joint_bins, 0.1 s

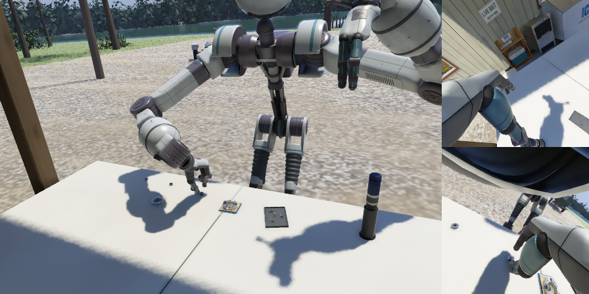R joints 79 39 -73 97 101 -105 -113, 534 -149 44, -9 2 -100, -98 15 9, 16, tips 21 32 154, 23 83 155, 8 55 93. L joints 81 64 -17 123 72 -107 39, 591 377 508, 0 0 -100, -100 0 0, 119, tips 21 14 152, 30 -130 154, 6 -130 154. Torso joints 470. Base. Camera 1448 436 675, -81 -43 -39, -43 90 -8

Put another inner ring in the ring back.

128 128 127 127 127 129 127 35 128 128 128 128 128 128 128 128 128 128 128 128 128 128 128 128 255 128 128 128 128 128 128 128 128 128 128 128 128 128
